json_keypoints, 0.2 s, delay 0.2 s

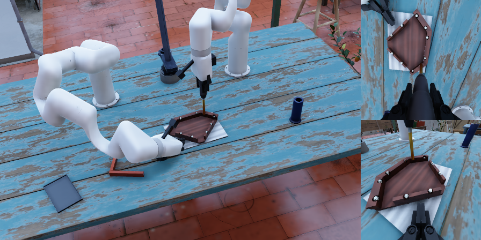R 479 -81 31, -48 71 -52, 83 56 0, 0. L 345 64 188, 1 1 -100, -98 -18 -1, 33. Camera 1536 -289 1113, -73 15 -67, 27 96 -7
{"right": {"points": [536.8, -166.3, 93.3, 471.0, -86.9, 31.1, 487.6, -75.7, 31.0]}, "left": {"points": [344.1, 62.6, 307.6, 318.8, 58.9, 187.4, 371.2, 68.2, 187.8]}}

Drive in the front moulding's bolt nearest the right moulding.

{"right": {"points": [535.2, -167.1, 84.5, 469.9, -88.1, 21.3, 486.5, -77.0, 21.1]}, "left": {"points": [344.5, 62.6, 311.6, 335.1, 62.0, 191.6, 354.8, 65.5, 191.7]}}
